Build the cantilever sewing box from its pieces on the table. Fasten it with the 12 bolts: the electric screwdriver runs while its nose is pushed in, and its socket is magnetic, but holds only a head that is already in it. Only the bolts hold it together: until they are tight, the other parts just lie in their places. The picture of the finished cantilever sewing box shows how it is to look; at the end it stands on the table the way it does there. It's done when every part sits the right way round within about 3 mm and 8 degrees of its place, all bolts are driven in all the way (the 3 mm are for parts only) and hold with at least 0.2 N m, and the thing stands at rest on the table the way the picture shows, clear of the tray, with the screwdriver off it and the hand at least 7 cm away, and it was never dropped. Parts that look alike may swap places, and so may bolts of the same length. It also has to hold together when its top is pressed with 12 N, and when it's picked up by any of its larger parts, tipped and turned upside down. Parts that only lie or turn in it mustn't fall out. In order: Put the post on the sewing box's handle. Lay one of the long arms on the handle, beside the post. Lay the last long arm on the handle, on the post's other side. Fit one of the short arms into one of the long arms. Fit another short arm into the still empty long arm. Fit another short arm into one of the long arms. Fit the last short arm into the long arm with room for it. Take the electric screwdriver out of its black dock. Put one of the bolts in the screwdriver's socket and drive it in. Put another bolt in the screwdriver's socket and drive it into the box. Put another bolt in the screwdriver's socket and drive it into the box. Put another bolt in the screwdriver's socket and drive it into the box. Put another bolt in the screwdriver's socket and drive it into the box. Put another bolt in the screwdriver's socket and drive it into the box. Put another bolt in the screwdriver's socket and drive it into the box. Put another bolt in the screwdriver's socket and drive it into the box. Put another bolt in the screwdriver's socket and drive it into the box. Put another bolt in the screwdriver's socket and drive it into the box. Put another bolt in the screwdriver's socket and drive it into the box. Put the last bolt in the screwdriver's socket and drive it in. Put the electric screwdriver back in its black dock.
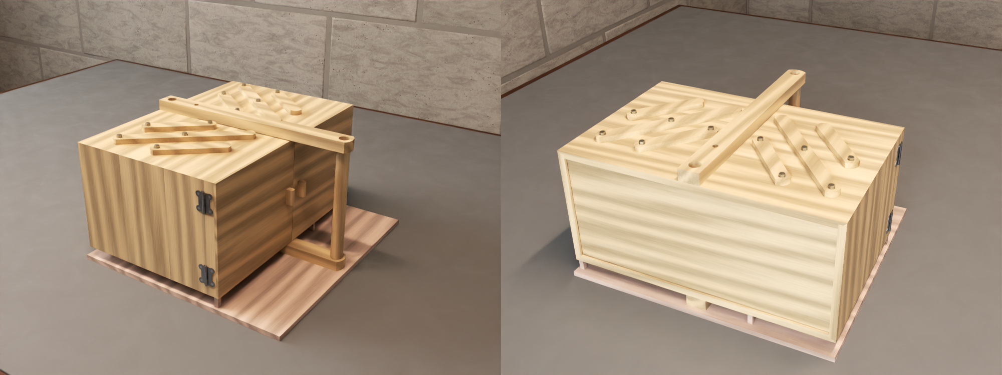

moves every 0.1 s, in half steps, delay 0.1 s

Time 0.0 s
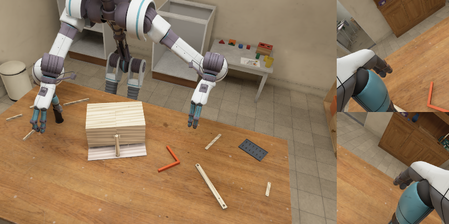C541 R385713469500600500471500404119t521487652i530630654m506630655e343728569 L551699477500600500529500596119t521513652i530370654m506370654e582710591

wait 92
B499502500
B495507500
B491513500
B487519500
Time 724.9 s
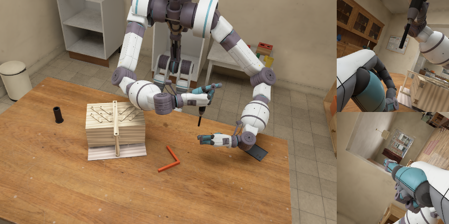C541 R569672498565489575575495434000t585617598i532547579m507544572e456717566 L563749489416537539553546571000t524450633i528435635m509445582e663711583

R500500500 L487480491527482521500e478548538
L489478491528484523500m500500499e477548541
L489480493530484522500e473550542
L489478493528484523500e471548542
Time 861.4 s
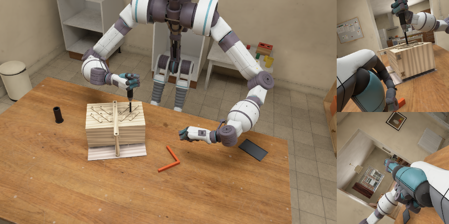C541 R488690531594496533533499405000t584618599i532546576m507544571e394732641 L544757493452581534588546514000t524450633i528435635m509445582e655707565

R579474463500486500500 L482470489526476517500m500499498
R587478457499484502500 L486472488526476517500
R591482455499484502500 L490472488526478517500
R592480459499484502500e550492403 L495472489527478519500
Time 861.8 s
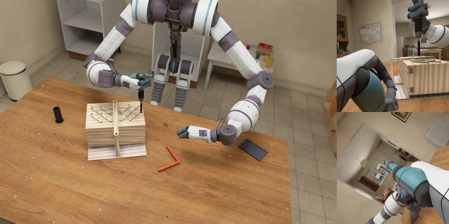C541 R503685524591495542542499409000t584618599i532546576m507544571e401732623 L539749491437568538578551537000t524450633i528435635m509444579e656709568

R594480465499484502500 L497472490527478519500
R594478465499486502500 L500476492529480518500
R593478463499486502500 L503476489529480518500e493534533
R593478463499484502500 L507478488527480521500e488546541
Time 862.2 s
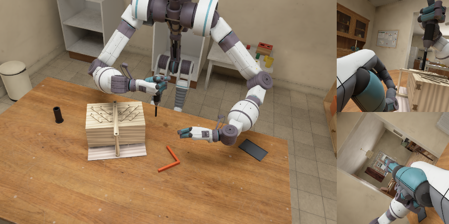C541 R522680517585495553553499415000t584618599i532546576m507544571e414731603 L538743489424552539564550558000t524450633i528435635m509444579e656712572

R595478461499484502500 L510480491527482521500e485550546
R596478460499484502500 L514482491527482521500e485548546
R596476460498486501500 L517484493529484520500e481546548
R595478462498486501500 L519486494529484520500e480546550
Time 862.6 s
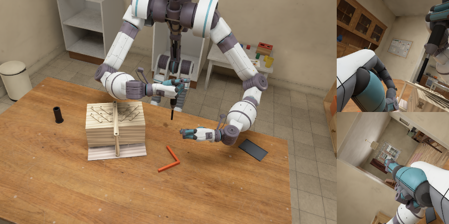C541 R541676509577495563563499423000t584618599i532546576m507544571e429727585 L539737486413532537549545575000t524450633i528435635m509444579e654721581

R591476464499486502500 L519486494528484523500e478546551
R586482465499486502500 L522490495528484523500e476546551
R576486468499488502500 L524492495528486523500e472546552
R559494476499490502500 L528494496528486523500e468546554
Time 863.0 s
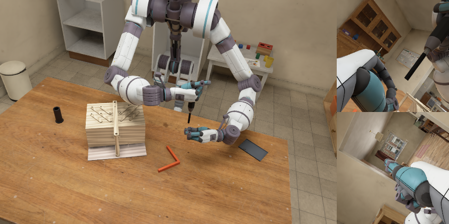C541 R560672502570495572572499430000t584618599i532546576m507544571e446719570 L543734484406511532534534588000t524450633i528435635m509444579e650730591

R541502485499494502500 L532500496529486525500e466546554
R520504492498498501500 L534502496529488525500e465544555
R508506498 L533500498527488525500e461542552
L531498499524488524500t501495497e461538552
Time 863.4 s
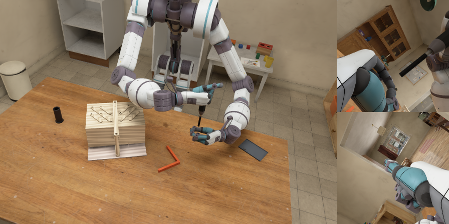C541 R569672498565495576576499435000t584618599i532546576m507544571e456715564 L550732483403490523520519596000t524450633i528435635m509444579e643739602

L527498500523490520500e462534547
L523494499518492518500
L516490499514494512500e479516527
L510488499
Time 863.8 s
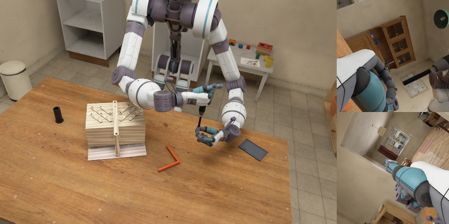C541 R569672498566495575575499434000t584618599i532546576m507544571e456715565 L556731482405473513512506599000t524450633i528435635m509444579e637746611

L504490499503498503500e484510509
hold
hold
hold
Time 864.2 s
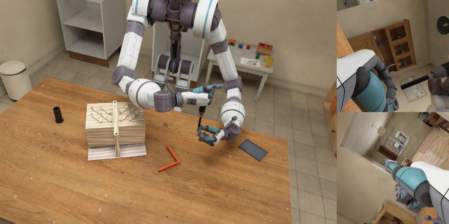C541 R569672498566495575575499434000t584618599i532546576m507544571e456715565 L557729482405469510510503600000t524450633i528435635m509444579e634747613

hold
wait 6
R498502499
R495508497499500502500
R494514495
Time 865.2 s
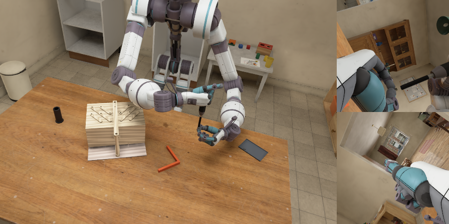C541 R569673498566495575575499434000t584618599i532546576m507544571e456715565 L557729482405469510510503600000t524450633i528435635m509444579e634747613

R497512497
R499506498
R502500501
R504500501
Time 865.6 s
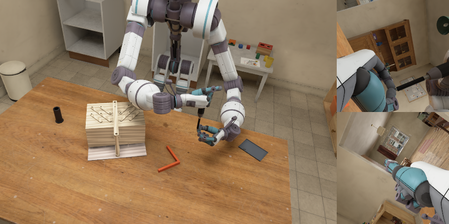C541 R568675497566495575575499434000t584618599i532546576m507544571e456716565 L557729482405469510510503600000t524450633i528435635m509444579e634747613

R505500503
R507500502e497496497
R507498504e490492495
hold
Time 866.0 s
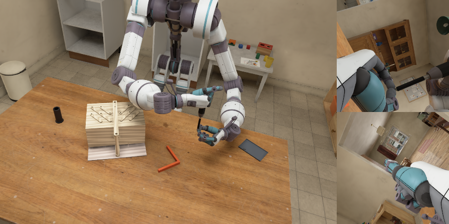C541 R570675497566496575575499434000t584618599i532546576m507544571e456715565 L557729482405469510510503600000t524450633i528435635m509444579e634748613

hold
hold
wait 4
R500496500
R498494501
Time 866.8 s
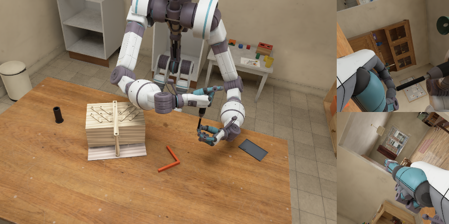C541 R570675497566496575575500434000t584618599i532546576m507544571e455715564 L557729482405469510510503600000t524450633i528435635m509444579e634748613

R493494498
R488498495
R491502497
R496504499e493496498
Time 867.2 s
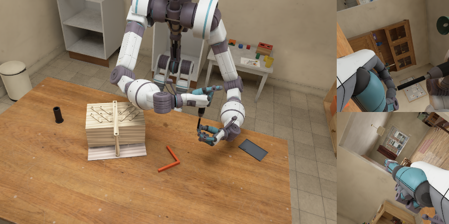C541 R569674497566496575575499434000t584618599i532546576m507544571e454714564 L557729482405469510510503600000t524450633i528435635m509444579e634748613

R501504502
hold
R504502501
R507502502
